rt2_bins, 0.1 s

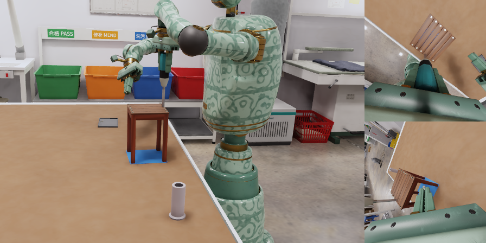R 489 -10 232, 17 73 -66, 62 -60 -51, 2. L 362 139 352, 0 0 -100, 45 -89 0, 34. Base. Camera 621 1620 588, -21 -94 -28, -98 21 5

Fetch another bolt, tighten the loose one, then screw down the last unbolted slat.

0 123 145 128 129 98 150 254 128 128 128 128 128 128 255 128 128 128
